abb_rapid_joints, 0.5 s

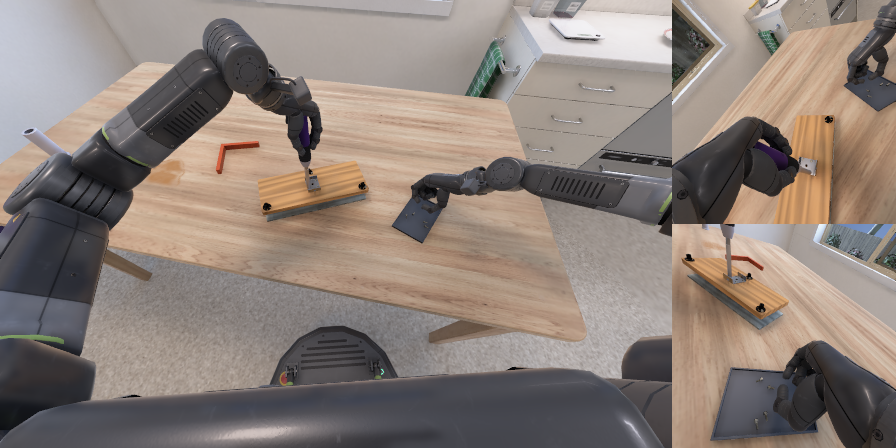R joints 97 66 -119 98 115 -25 -12, 482 -270 34, -13 28 -95, 87 48 2, 2, tips 17 35 106, 18 59 107, 6 43 74, -10 40 66, -22 39 60. L joints 82 26 -63 92 69 -79 22, 542 36 208, -9 0 -100, -77 63 7, 19, tips 16 -30 123, 23 -61 124, 7 -67 124, -11 -44 56, -22 -42 51. Torso joints 242. Base. Head -3 53. Camera 109 -6 556, 53 -3 -85, -6 -100 0
T_ROB_R: MoveAbsJ [96.5,65.8,-118.9,97.9,115.2,-25.2,-12.4], vmax, fine, tool0;
T_ROB_R: g_MoveTo 1.6;
T_ROB_R: Set_thumb [17.5,34.5,106.4];
T_ROB_R: Set_index [18.3,59.0,107.4];
T_ROB_R: Set_middle [6.1,43.3,74.3];
T_ROB_R: Set_ring [-9.6,40.4,66.3];
T_ROB_R: Set_little [-21.6,39.4,59.9];
T_ROB_L: MoveAbsJ [82.2,26.3,-62.6,92.0,69.3,-79.4,21.8], vmax, fine, tool0;
T_ROB_L: g_MoveTo 19.2;
T_ROB_L: Set_thumb [15.5,-29.8,123.3];
T_ROB_L: Set_index [22.6,-60.7,124.0];
T_ROB_L: Set_middle [6.6,-67.2,123.8];
T_ROB_L: Set_ring [-10.6,-43.6,56.4];
T_ROB_L: Set_little [-21.6,-41.6,50.6];
Set_torso [242.4];
Set_base [0.0,0.0,0.0];
Set_head [-3.4,52.8];

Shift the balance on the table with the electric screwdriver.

T_ROB_R: MoveAbsJ [96.6,65.8,-119.0,98.0,115.2,-25.2,-12.3], vmax, fine, tool0;
T_ROB_R: g_MoveTo 1.2;
T_ROB_R: Set_thumb [17.5,34.6,106.4];
T_ROB_R: Set_index [18.1,59.1,107.3];
T_ROB_R: Set_middle [6.1,43.2,74.3];
T_ROB_R: Set_ring [-9.7,40.2,65.7];
T_ROB_R: Set_little [-21.5,39.4,59.5];
T_ROB_L: MoveAbsJ [81.6,26.4,-61.3,89.8,74.7,-78.4,10.4], vmax, fine, tool0;
T_ROB_L: g_MoveTo 3.8;
T_ROB_L: Set_thumb [13.5,-47.7,117.3];
T_ROB_L: Set_index [22.4,-56.7,122.1];
T_ROB_L: Set_middle [5.5,-54.1,118.8];
T_ROB_L: Set_ring [-10.3,-43.5,55.9];
T_ROB_L: Set_little [-21.2,-41.6,50.7];
